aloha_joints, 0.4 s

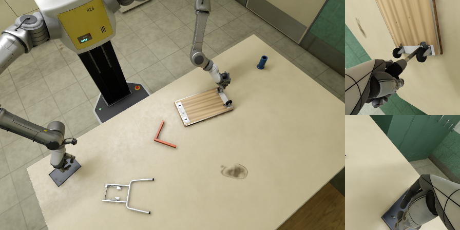R joints 85 69 -125 101 -129 51 -46, 542 -446 815, 2 12 -99, 50 -86 -9, 0, tips 18 39 122, 19 62 123, 7 47 80, -11 43 71. L joints 76 72 -124 104 9 -62 34, 643 541 907, 25 92 -30, -78 37 51, 0, tips 25 -82 120, 25 -82 98, 6 -50 85, -12 -38 75. Torso joints 755. Base. Camera 1122 -135 1894, -41 23 -88, 57 82 -5
[1.324, 1.261, -2.157, 1.818, 0.161, -1.088, 0.587, 0.00, 0.025, -0.082, 0.120, 0.025, -0.082, 0.098, 0.006, -0.050, 0.085, -0.012, -0.038, 0.075, 1.486, 1.211, -2.183, 1.756, -2.247, 0.895, -0.797, 0.00, 0.018, 0.039, 0.122, 0.019, 0.062, 0.123, 0.007, 0.047, 0.080, -0.011, 0.043, 0.071, 0.755, 0.000, 0.000, 0.000]

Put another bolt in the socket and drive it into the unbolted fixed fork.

[1.322, 1.261, -2.154, 1.814, 0.162, -1.082, 0.588, 0.00, 0.029, -0.095, 0.110, 0.025, -0.077, 0.097, 0.006, -0.050, 0.081, -0.012, -0.040, 0.070, 1.486, 1.212, -2.183, 1.756, -2.248, 0.895, -0.797, 0.00, 0.018, 0.040, 0.122, 0.019, 0.061, 0.123, 0.007, 0.047, 0.080, -0.011, 0.043, 0.071, 0.755, 0.000, 0.000, 0.000]
